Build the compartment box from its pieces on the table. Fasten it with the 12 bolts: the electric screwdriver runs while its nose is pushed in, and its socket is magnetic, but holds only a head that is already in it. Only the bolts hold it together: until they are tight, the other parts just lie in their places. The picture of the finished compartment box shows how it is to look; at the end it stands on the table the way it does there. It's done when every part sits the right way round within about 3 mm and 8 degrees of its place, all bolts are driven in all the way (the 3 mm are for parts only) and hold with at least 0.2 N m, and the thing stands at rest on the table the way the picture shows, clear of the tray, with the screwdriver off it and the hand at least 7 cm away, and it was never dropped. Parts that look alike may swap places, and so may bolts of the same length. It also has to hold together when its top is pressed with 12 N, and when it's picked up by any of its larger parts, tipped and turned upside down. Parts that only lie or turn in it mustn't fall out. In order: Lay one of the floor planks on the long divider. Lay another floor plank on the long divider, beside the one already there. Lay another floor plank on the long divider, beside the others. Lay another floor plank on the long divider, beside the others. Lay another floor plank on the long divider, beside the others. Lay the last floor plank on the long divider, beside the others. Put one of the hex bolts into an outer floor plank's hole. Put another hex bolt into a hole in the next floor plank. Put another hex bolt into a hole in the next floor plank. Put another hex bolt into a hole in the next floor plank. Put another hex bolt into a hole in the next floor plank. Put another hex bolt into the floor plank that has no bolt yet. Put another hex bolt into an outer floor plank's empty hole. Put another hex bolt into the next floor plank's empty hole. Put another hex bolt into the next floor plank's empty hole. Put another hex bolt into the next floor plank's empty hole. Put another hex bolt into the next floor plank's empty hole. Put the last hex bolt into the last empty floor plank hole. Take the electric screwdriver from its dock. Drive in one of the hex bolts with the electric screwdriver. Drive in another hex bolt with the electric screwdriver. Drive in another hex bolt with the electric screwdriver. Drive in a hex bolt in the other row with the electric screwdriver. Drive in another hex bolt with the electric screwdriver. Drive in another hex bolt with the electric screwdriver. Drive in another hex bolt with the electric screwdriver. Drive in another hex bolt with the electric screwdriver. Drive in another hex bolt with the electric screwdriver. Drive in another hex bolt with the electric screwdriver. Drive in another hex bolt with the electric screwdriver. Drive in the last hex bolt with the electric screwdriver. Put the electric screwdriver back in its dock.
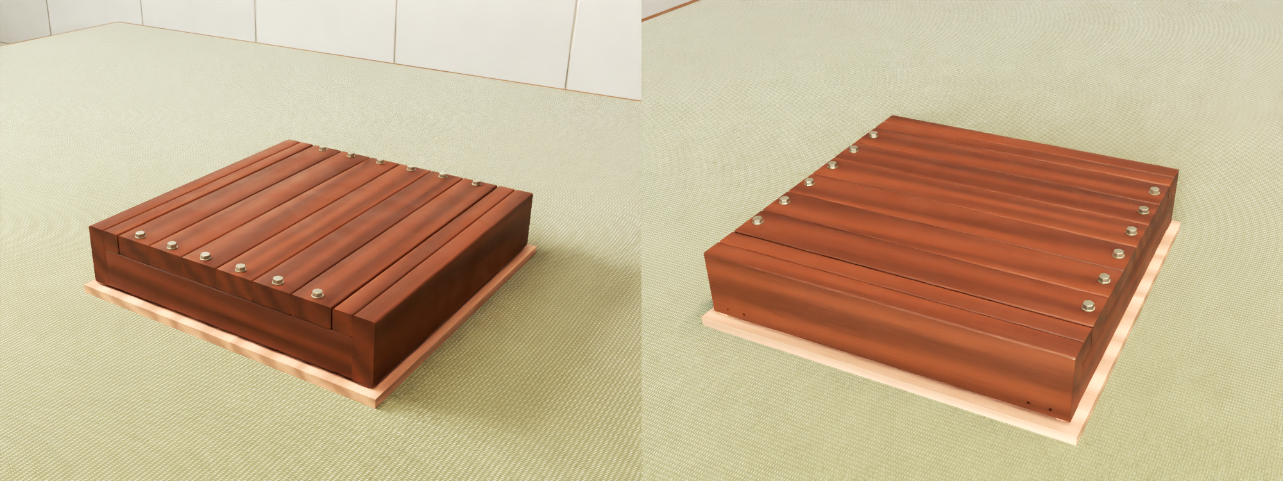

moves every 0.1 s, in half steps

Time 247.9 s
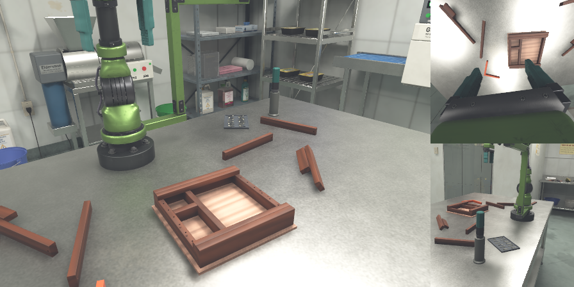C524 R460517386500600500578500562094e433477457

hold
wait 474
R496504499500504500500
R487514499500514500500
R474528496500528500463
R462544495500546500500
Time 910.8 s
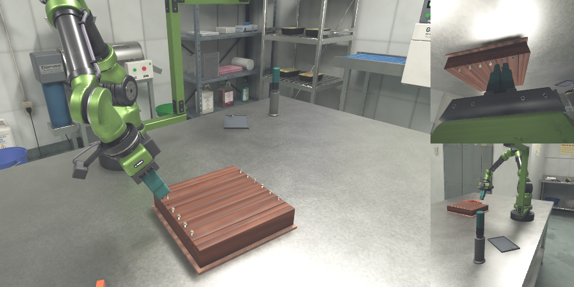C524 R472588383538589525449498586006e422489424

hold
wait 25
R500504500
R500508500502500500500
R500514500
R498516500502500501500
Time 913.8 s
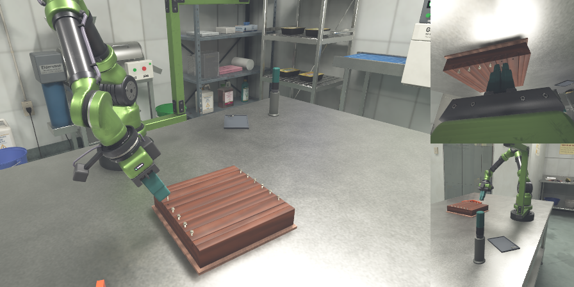C524 R472590383538589525449497586006e422490423

R498514500
R500510500
R500506500
R500504500
R500504498
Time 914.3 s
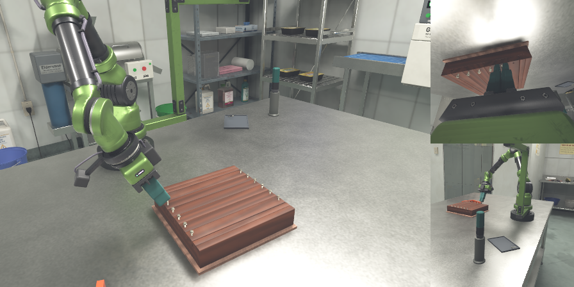C524 R472592384537589526449496586006e422491421

R500504500
R500502500
hold
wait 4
R500502500
R500504500
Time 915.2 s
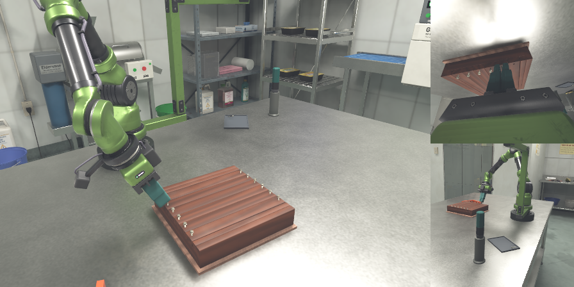C524 R472593383537589526449496586006e422491421

R500508500
R500508500
R500508500
R500508500
R500506500
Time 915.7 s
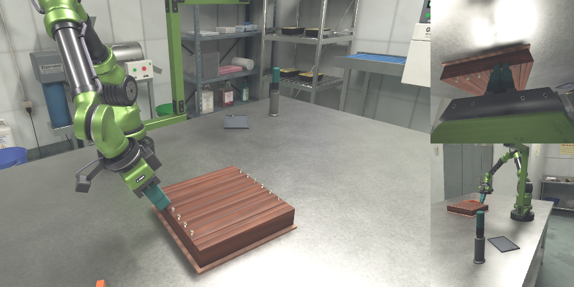C524 R472595383537589526449496586006e422492419

R500502500500500500514
R500500500500500500505
hold
hold
hold
hold
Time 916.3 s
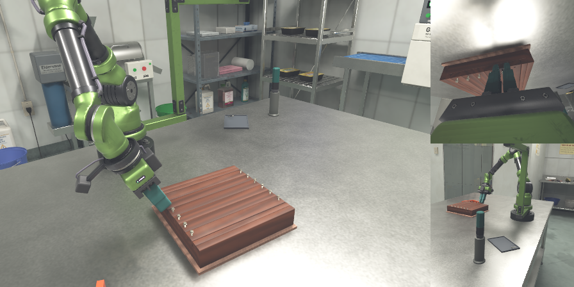C524 R472595383537589526449496586011e422492419

hold
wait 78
R500494502
R505484503
R515474511500502502500
R529464518499502502500
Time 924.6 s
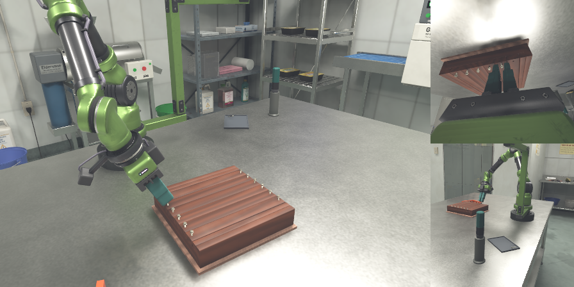C524 R474591385537589526449496586011e423491421

R548460532499504504500
R563458541499506506500
R571460549497508507500
R574464555497508507500
R574470561499508506500
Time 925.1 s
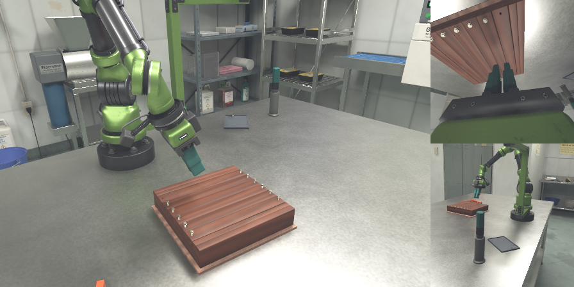C524 R491581397533592522455495589011e431484433

R573476565500508508500
R570482572498508509500
R569486574497506507500
R565488577499506506500
R561492578499508506500
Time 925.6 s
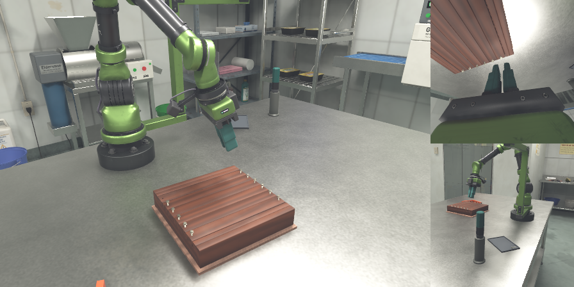C524 R510577417527594518461493592011e439481442

R558494583499508506500
R555496586499508506500
R552496591499508506500
R548496591499508506500
R542500593499508506500
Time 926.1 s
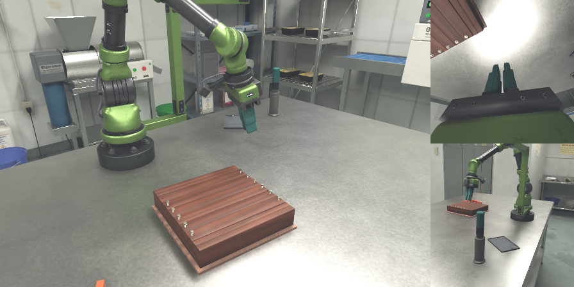C524 R523576440522596515469492595011e445480447

R538502594499508506500
R535504597501508506500
R531504598502506508500
R527506598500506508500
R523510599499508506500
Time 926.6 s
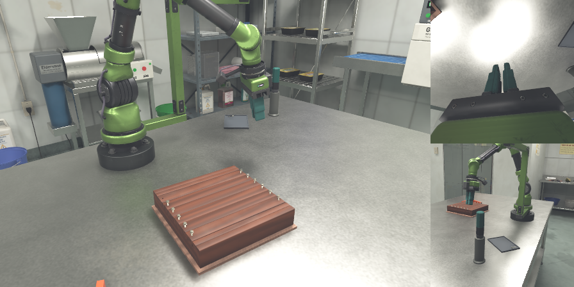C524 R532577466516598514475491596011e454482450

R519512600501508506500
R515512601501508506500
R511512602501506506500
R508514603501506506500
R501516602501506506500
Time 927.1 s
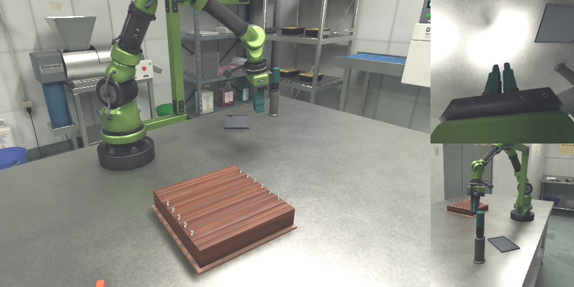C524 R535581494512598513482489598011e465486456

R497516601499508506500
R493518602501508506500
R489520601501506506500
R486524598501506506500
R482526599501506506500e536528541
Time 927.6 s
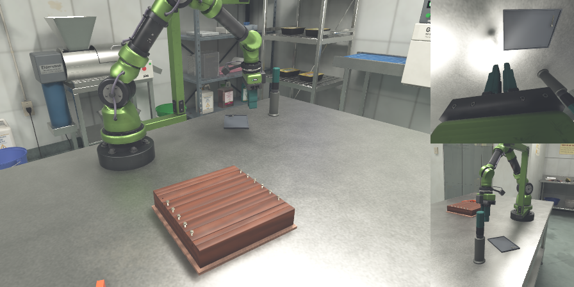C524 R532586520507599512489488599011e475491468

R477530596501506506500e542536531
R473534595501506506500e547542526
R470540593501506506500e548548528
R468542590501506506500e546554530
R470538581503506505500e542554529
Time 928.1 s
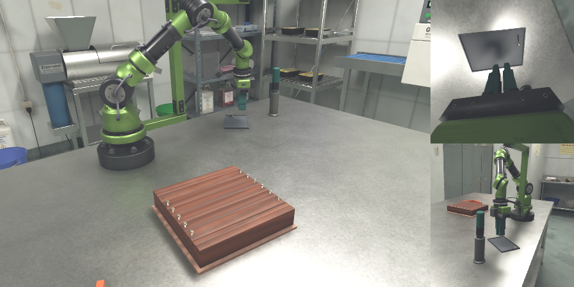C524 R524596545501599513495487599011e487503476

R474534572503506503500e533550527
R480526554502504501500e526542523
R486516536500502502500e519532512
R494506518
hold
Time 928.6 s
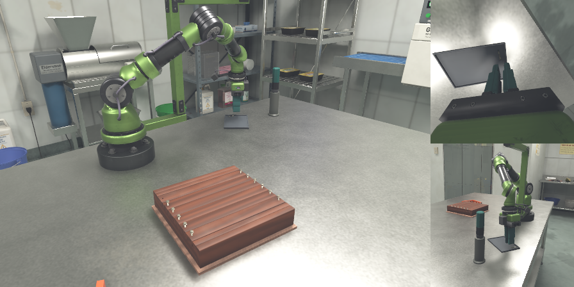C524 R521601555500599513498487599011e494513482

hold
hold
hold
R500500500
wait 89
R498502500
R494506499
R485510499500496500500e508510492
R480514501500494500500e515516486
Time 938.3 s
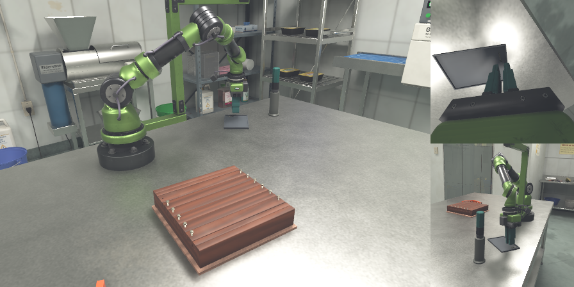C524 R519602555500599514497486599011e494514481

R476518502500494502500
R478518501500496500500e511514493
R482518500500496500500
R490514500e511516493
R496512501
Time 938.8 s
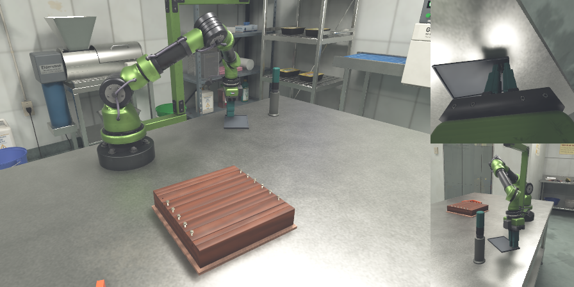C524 R514607556499599514493486599011e497518479

R498508500e509514494
R500504500
hold
hold
R500502500500500500489
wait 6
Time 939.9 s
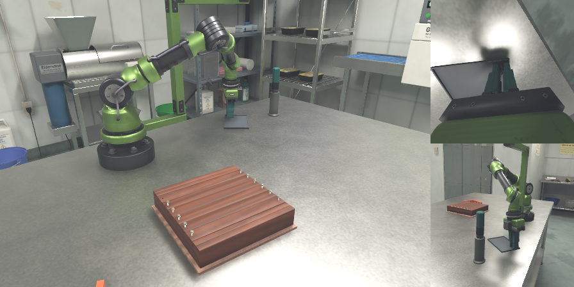C524 R514608556499599514493486599011e498520478

hold
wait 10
R500500500
R500494500
R501484496
R507474484500496500500
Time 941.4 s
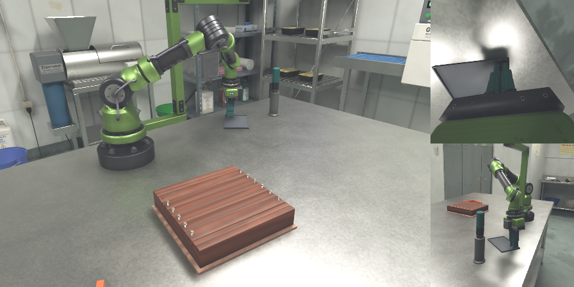C524 R514606555499599514493486599006e498519478

R511470467500494500500
R516472445498490500500
R522474427498486500500e494480438
R527476412498484500500
R527478403496482501500
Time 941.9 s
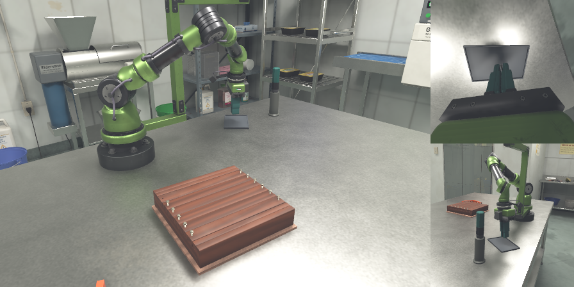C524 R519599540498599513483487598006e496513464

R524482402496482499500e483482428
R522484400498482499500
R520486399498482500500
R517488397496482501500
R513490396496482499500
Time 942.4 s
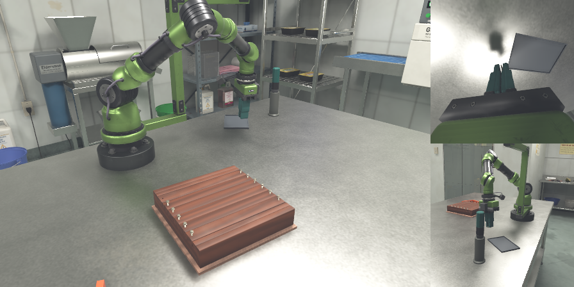C524 R525594513496599510467489594006e489508445

R511490397498482499500e465490436
R509488397498482500500
R507490398496484501500
R503490399496484499500
R501490399498482499500e455494449
